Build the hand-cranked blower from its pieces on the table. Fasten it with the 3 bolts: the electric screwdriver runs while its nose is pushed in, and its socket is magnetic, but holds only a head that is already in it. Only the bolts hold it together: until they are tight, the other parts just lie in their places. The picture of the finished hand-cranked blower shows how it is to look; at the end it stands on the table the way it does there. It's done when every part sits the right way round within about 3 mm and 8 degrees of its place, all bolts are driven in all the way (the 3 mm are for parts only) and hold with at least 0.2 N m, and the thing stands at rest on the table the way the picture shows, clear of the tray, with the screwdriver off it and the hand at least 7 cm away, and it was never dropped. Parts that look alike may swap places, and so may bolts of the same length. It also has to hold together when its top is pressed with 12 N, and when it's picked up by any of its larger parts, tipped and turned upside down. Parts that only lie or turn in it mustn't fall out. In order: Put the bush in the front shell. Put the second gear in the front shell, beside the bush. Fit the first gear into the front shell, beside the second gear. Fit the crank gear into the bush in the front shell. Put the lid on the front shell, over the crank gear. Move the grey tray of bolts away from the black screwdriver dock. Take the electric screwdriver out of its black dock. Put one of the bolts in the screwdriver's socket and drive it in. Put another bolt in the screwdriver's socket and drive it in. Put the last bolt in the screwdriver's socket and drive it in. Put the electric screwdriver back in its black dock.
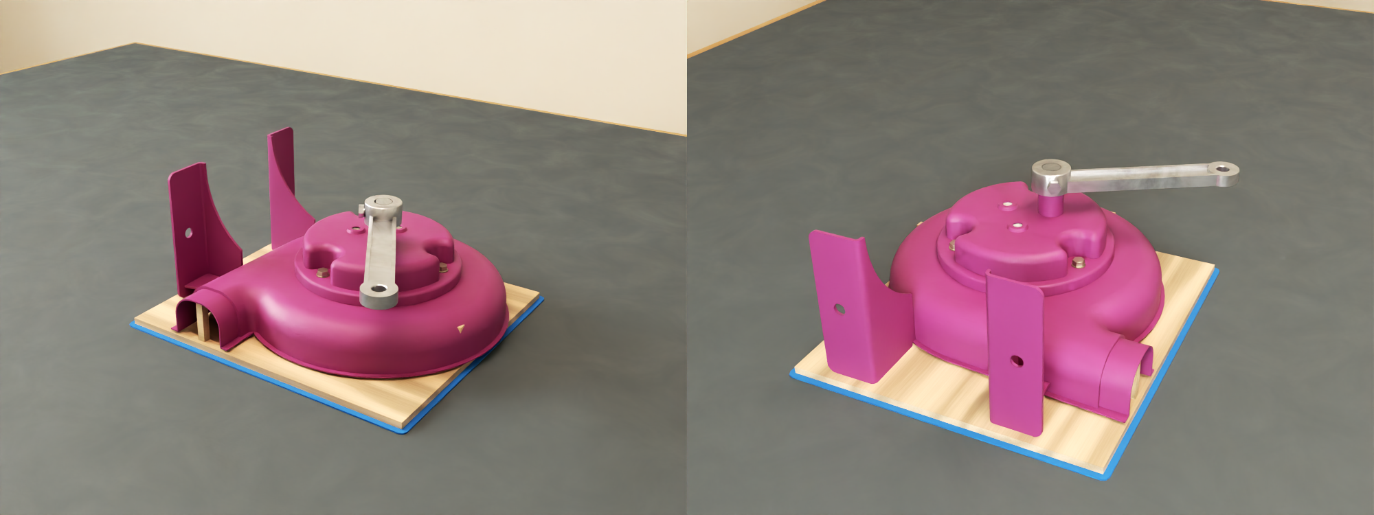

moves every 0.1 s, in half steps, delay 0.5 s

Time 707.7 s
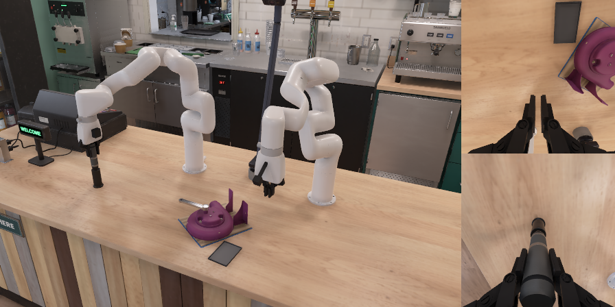C526 R343696656498600500557501582032e440600690 L533684551500600500416500555008e583603644

R502504499
R500506500
R500504500
R500498500
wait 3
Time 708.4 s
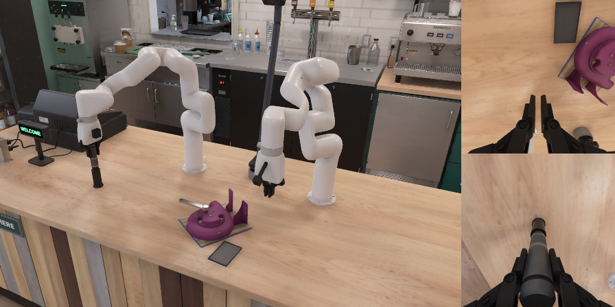C526 R343697656498600500557501582032e439600690 L533684551500600500416500555008e583603644

hold
hold
hold
hold
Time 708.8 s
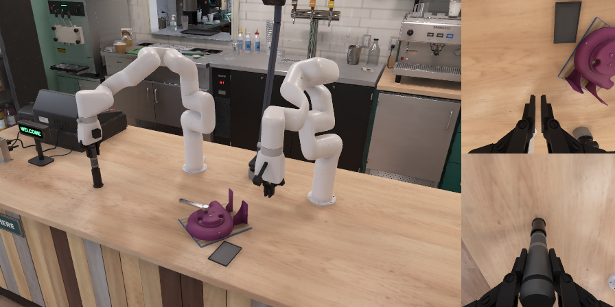C526 R343697656498600500557501582032e440600690 L533684551500600500416500555008e583603644

R500500500500500500520
hold
hold
hold
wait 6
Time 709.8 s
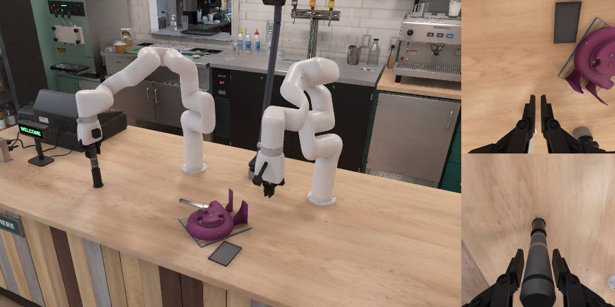C526 R343697656498600500557501582053e440600690 L533684551500600500416500555008e583603644

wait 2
R500498500
R499482498
R498460496
R499438498
R501430502
R501432502
R503446501
